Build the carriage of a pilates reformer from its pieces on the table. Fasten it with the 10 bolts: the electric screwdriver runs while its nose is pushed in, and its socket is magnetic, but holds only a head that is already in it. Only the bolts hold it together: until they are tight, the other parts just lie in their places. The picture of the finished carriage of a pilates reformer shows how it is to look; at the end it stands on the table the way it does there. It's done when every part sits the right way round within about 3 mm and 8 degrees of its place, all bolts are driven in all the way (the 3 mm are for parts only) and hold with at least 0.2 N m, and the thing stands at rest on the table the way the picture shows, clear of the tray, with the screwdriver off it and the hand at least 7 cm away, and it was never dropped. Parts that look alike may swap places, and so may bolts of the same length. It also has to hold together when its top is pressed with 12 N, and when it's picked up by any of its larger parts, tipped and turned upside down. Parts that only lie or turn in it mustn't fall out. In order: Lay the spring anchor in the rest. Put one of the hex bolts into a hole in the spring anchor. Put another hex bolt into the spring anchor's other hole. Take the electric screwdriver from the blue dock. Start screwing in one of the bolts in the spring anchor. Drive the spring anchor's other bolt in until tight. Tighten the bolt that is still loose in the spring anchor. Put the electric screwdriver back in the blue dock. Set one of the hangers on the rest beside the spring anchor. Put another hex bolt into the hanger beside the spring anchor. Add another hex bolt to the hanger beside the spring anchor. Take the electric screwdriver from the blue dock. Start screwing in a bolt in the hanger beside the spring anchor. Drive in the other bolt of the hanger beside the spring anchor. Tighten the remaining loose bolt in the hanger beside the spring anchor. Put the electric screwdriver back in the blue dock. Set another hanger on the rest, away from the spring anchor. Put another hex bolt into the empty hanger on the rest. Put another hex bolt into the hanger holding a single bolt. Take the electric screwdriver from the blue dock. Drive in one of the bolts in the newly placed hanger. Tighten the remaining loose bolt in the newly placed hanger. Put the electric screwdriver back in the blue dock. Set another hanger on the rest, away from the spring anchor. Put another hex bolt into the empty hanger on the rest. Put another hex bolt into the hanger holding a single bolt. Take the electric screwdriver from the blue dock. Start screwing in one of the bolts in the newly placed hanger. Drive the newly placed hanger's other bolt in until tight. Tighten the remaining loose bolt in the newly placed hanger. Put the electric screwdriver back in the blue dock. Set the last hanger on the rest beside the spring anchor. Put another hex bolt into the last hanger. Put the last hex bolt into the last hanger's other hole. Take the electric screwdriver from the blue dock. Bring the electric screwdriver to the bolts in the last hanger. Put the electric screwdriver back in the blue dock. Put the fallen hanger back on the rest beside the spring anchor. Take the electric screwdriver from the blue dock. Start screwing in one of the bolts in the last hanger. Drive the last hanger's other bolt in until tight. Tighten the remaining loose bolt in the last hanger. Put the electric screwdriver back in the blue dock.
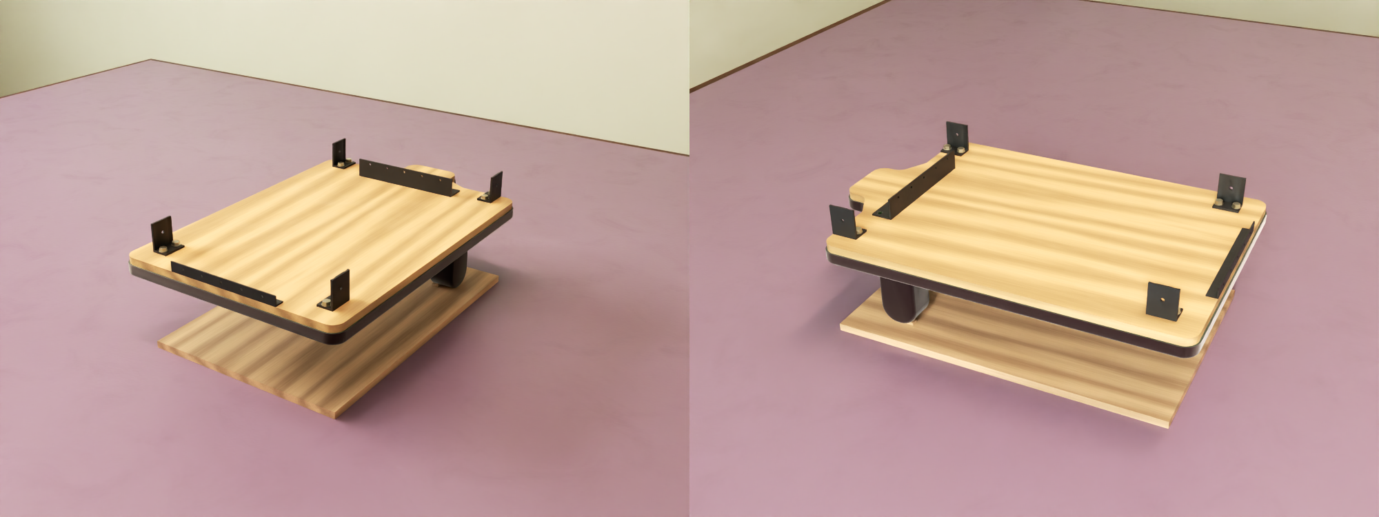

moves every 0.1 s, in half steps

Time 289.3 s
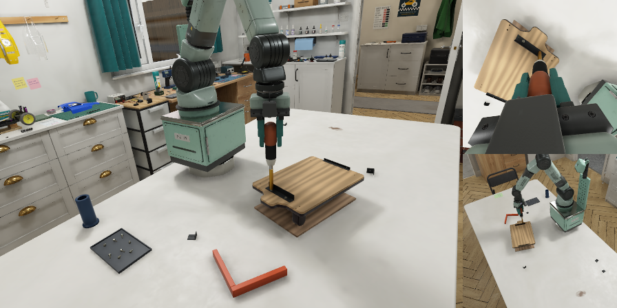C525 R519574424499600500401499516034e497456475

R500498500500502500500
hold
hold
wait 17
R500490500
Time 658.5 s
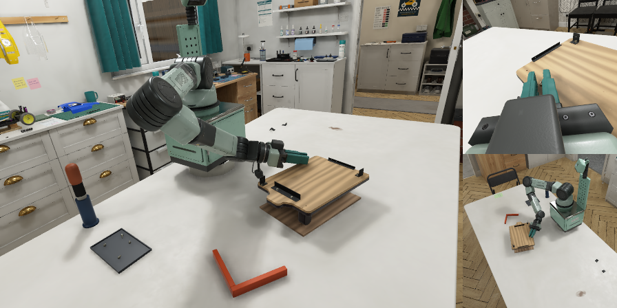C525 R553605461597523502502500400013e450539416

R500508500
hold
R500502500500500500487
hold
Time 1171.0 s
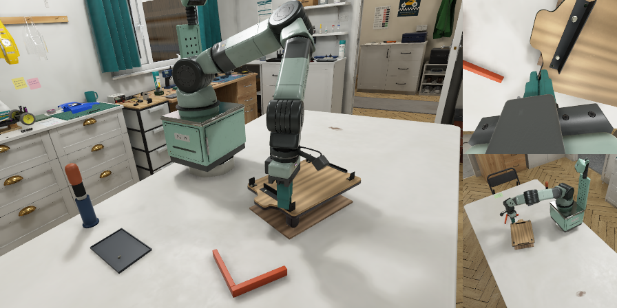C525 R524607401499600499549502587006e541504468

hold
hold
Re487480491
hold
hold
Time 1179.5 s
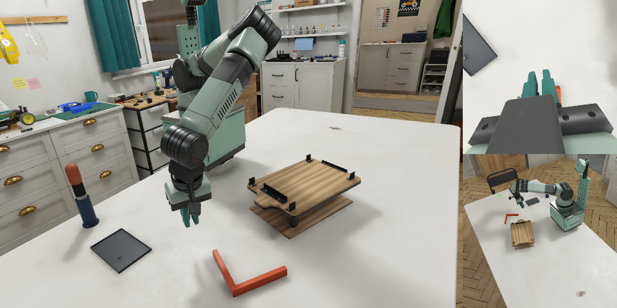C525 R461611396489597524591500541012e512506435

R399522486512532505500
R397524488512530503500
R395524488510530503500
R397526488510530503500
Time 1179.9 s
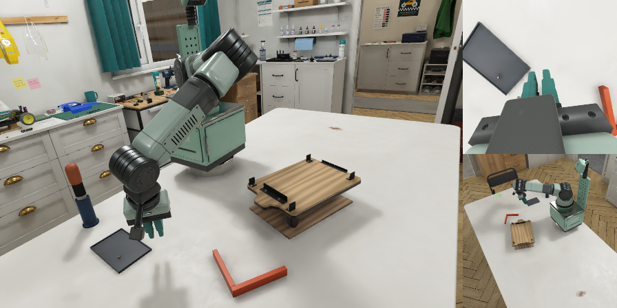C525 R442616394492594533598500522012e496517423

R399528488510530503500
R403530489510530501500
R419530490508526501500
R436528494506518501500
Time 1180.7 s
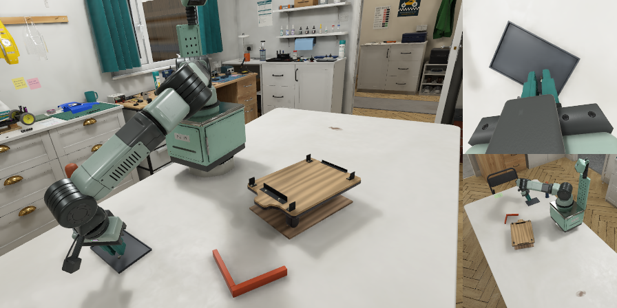C525 R416625391501591542600500496012e469534415

hold
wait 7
R500502502500498500500
R500508502500496500500
R500512502500494500500
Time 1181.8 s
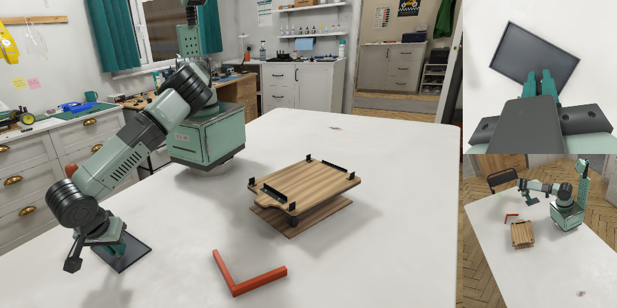C525 R416626392501591542600500497012e469534415

R500514502
R500512502
R500508502
R500504502
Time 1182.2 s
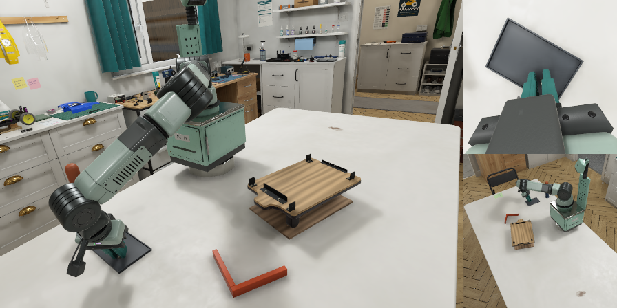C525 R416628392500591542600500499012e469535415

hold
R500502500500500500488
hold
R500500500
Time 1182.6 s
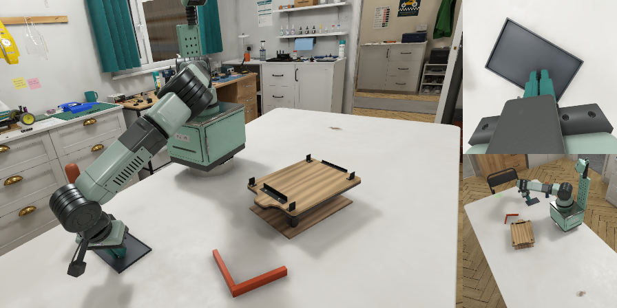C525 R416628392500591542600500499006e469536415

hold
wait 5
Re482474500
hold
hold
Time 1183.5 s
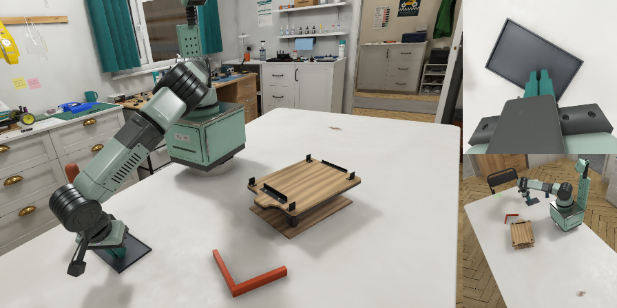C525 R416628392500591542600500499006e467532415

hold
hold
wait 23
R504494502500496500500
R515478509500488500500
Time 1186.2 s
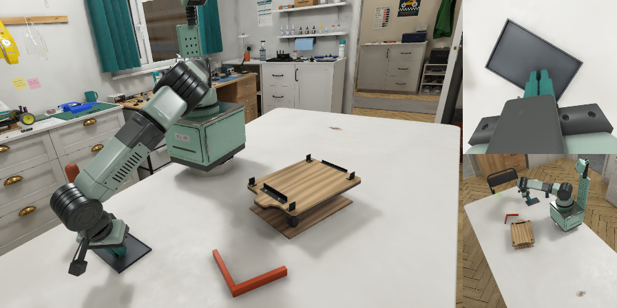C525 R417628393499591542600500501006e467532415

R529464517500480500500
R540462522500470500500
R550464527500464500500
R553470529502462500500
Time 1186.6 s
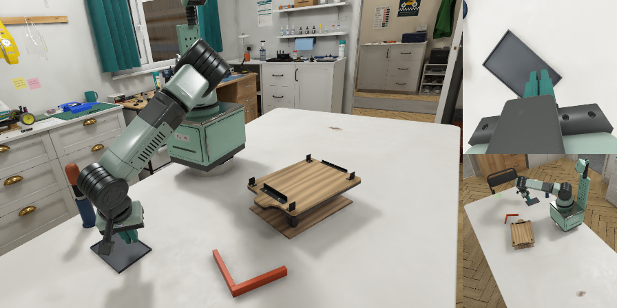C525 R425621397491591541598500520006e480522418

R551474531502462500500
R549476529500462500500
R552476527500462500500
R552478525502462500500
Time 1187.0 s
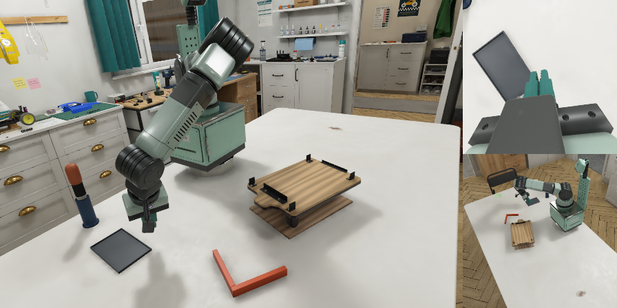C525 R435616403480591537589500546006e495512424

R554478527500462500500
R553480529500462500500
R555480529500462500500
R555482529502464500500
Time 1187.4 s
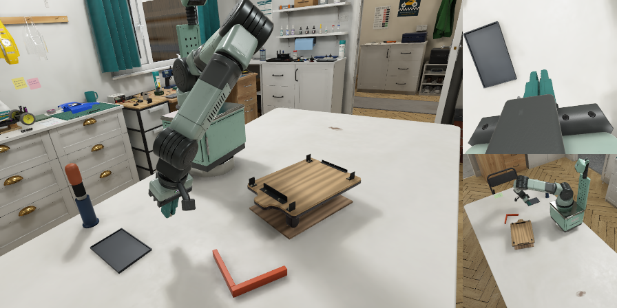C525 R447611408471591530572500569006e507503433

R553482529500464500500
R553484529500462500500
R552484527500462500500
R552484527502462500500
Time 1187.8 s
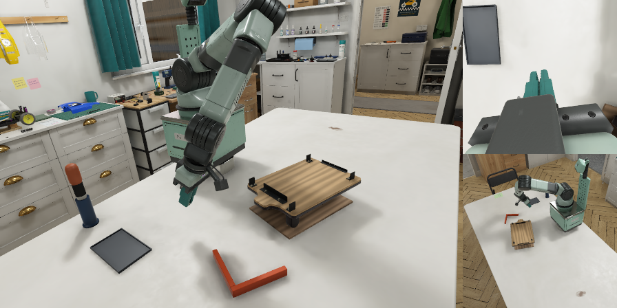C525 R460607415463591520548500588006e517495444

R552484527502462500500
R553486529500462500500
R555486529500462500500
R557488530500462500500
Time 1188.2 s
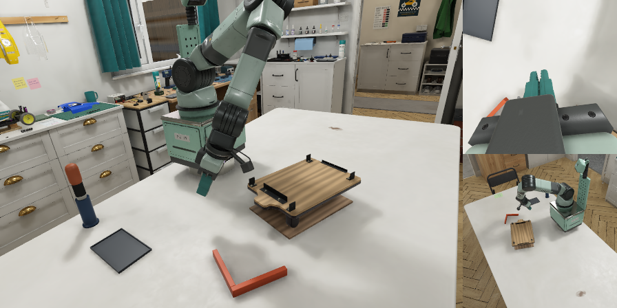C525 R471604421459591509521500598006e524488457

R554490527500464500500
R558490528500462500500
R558490528500462500500
R558488526500462500500
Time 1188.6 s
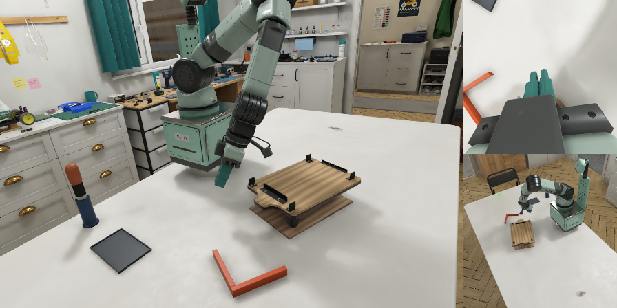C525 R482602426458591498497501600006e529483470

R556488525500462500500
R558488528500462500500
R557490530500462500500
R558490528500462500500
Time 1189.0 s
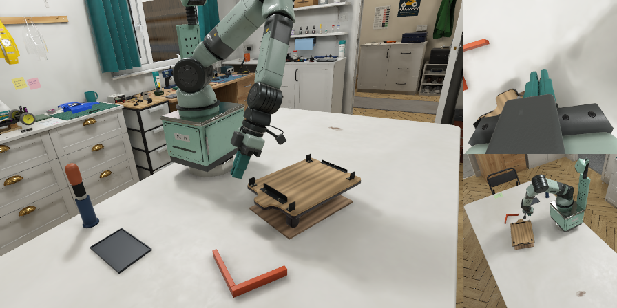C525 R495600432461591485466501594006e532479483

R560490526502462500500
R560492526502462500500
R558492526500464500500
R558494528500464500500
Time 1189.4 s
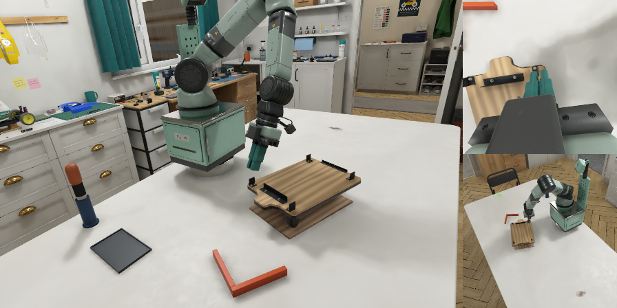C525 R506598437465591477444500583006e533477495

R558498526500462500500
R558500526500462500500
R558500526500462498500
R558500528500462498500
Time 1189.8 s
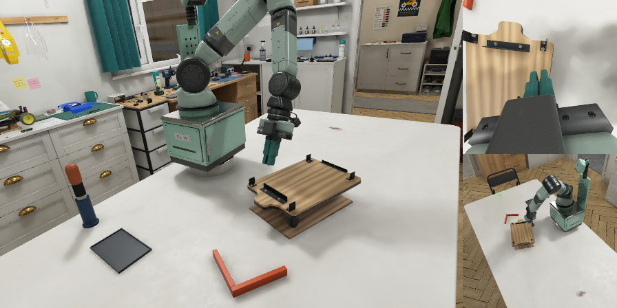C525 R520598443474591467421500562006e533476505

R561502530500460500500
R559508530500462500500
R559514530500462500500
R552520527500466500500
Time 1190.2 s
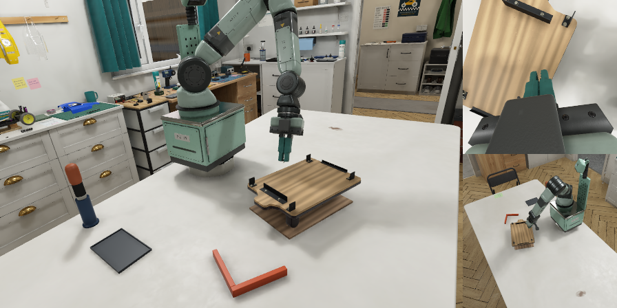C525 R533600449484591461407500538006e533476512

R544524522500472500500
R531530517500480500500
R517530510500488500500
R506518505
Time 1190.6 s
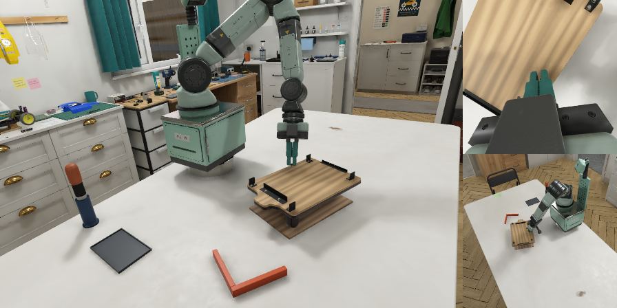C525 R538605451489591459403500526006e537481515

hold
R500500500
hold
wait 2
R500504498
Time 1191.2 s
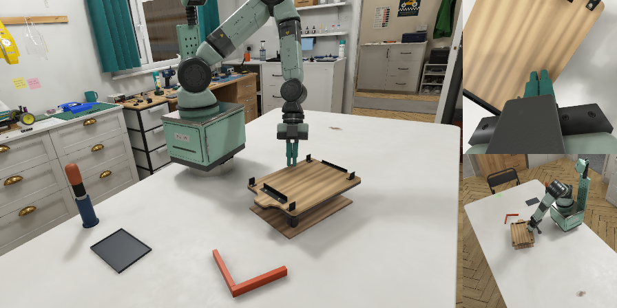C525 R538606452489591459403500526006e537481514

R500510498
R500512498
R500510498
hold
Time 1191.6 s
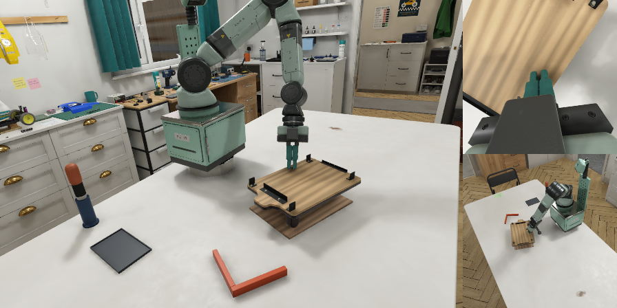C525 R538608451489591459403500526006e538483513

R500502500500500500514
R500500500500500500507
hold
hold
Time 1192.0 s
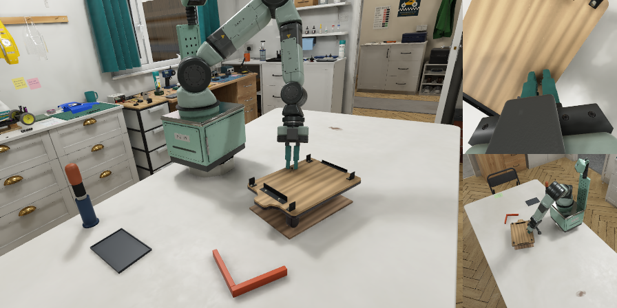C525 R538608451489591459403500526013e539483513

hold
hold
hold
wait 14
R500498500498500500500
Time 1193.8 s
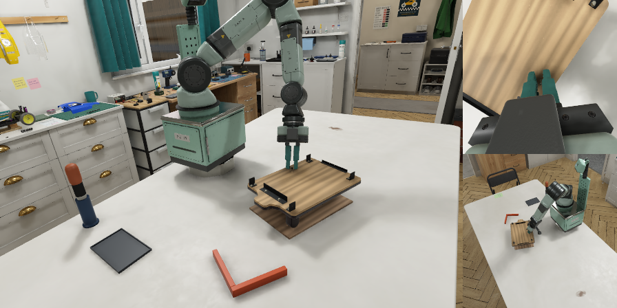C525 R538608451489591459403500526013e539483513

R498492500490500503500
R498488502479498506500
R500488502471498507500
R502490502465498509500
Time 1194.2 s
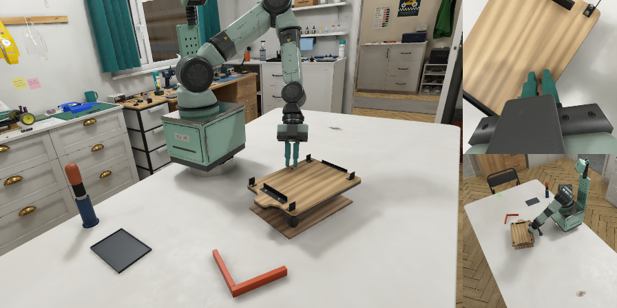C525 R538606451486582445403500525013e540489528

R502494500463498509500
R502496502465498509500
R502496502465498509500e477620618
R502496504463498509500
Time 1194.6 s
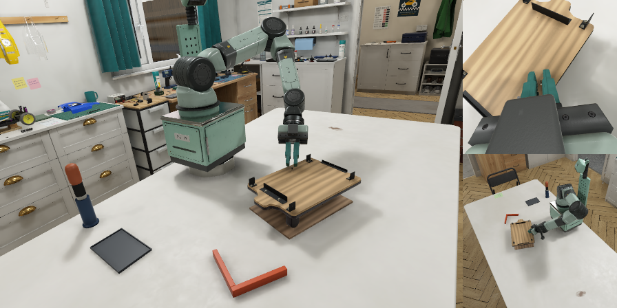C525 R538605452482567428403499524013e539511554

R502496504463498507500
R502496502463498507500
R500498502465500509500
R500500502465500509500
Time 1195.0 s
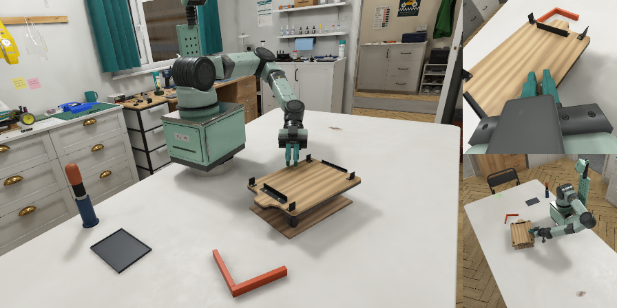C525 R539604452479542412403500523013e529539572

R502500502467498507500
R500500502473498505500
R500500502480498504500
R500500502488500503500
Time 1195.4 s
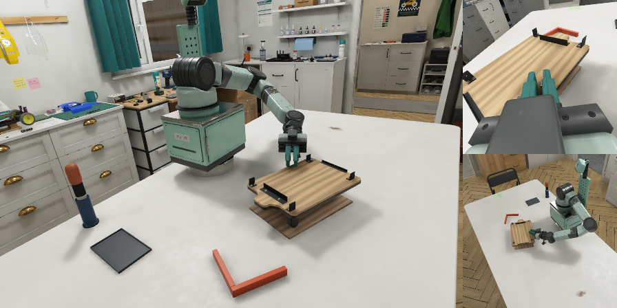C525 R539604453479525406402500522013e519558577

hold
hold
hold
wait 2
R500502500
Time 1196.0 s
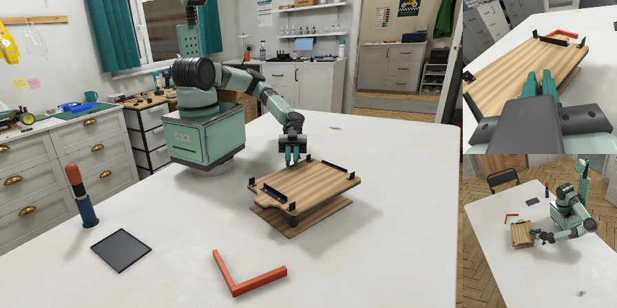C525 R539604453478524405403500522013e518561577

R500504500
R500508500
R500508500
R500508500
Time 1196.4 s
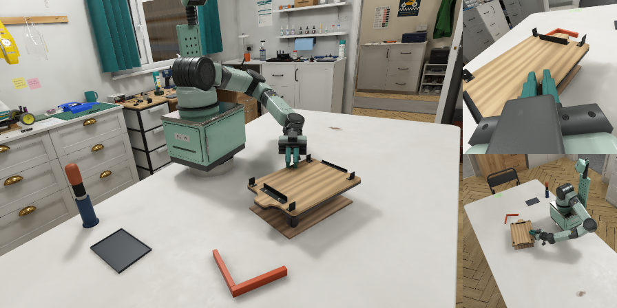C525 R539606453478524405403500522013e518561576

hold
R500502500500500500487
hold
hold
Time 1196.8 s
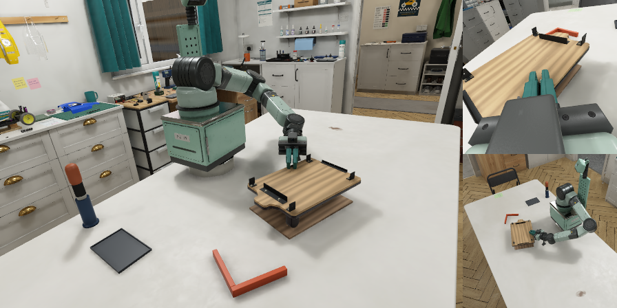C525 R539606453478524405403500523006e518562576

hold
hold
hold
hold
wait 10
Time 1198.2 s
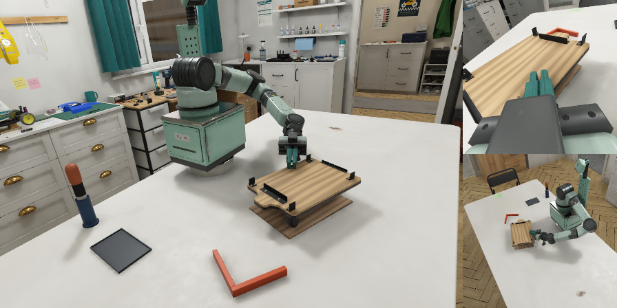C525 R539606453478524405403500522006e518562576

hold
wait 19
R500498500
R500480496504504498500
R499456492508510499500
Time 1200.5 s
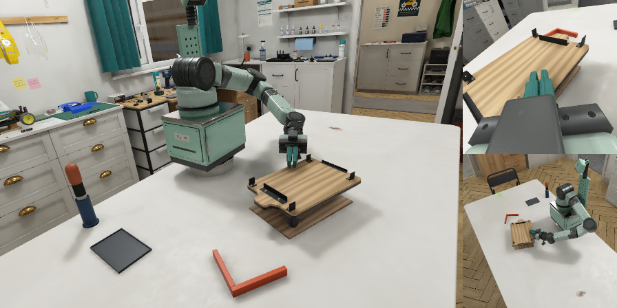C525 R539603452477526406403500524006e519560576

R497446486514518497500
R498452482519526494500
R496464478521530492500
R496476478521530492500
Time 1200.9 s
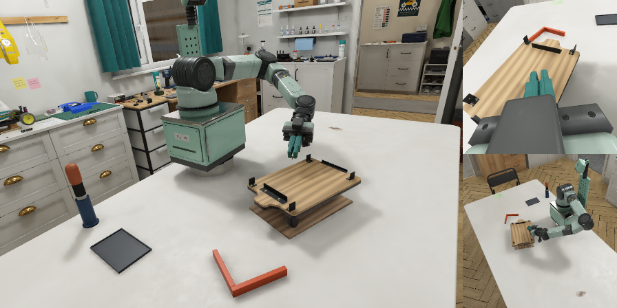C525 R538594448461539416409500542006e531542569

R494482477521530490500
R494486479519530488500
R494490481519530488500
R494492481519530488500
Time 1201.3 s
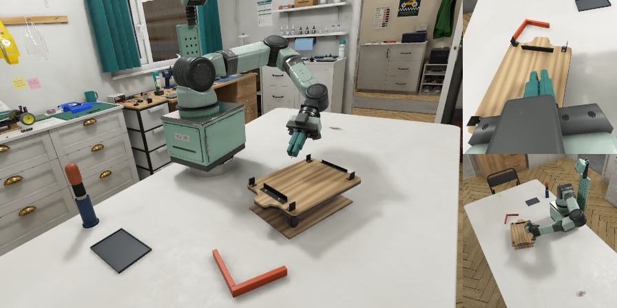C525 R537592444449554433420500561006e541527555

R494492479517530486500
R494494479518530484500
R492498481518530482500
R492498481516530481500
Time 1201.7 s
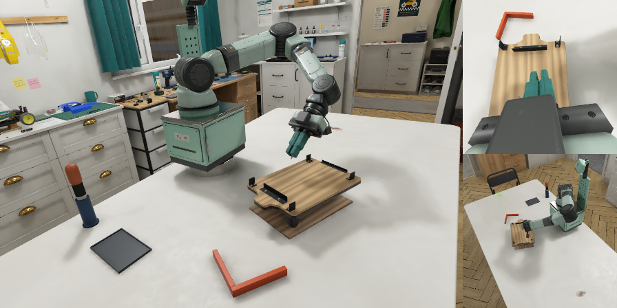C525 R535591440444568453436500577006e547516540

R492498481514530481500
R494500481514530481500
R494502481514530481500
R494502481512530479500
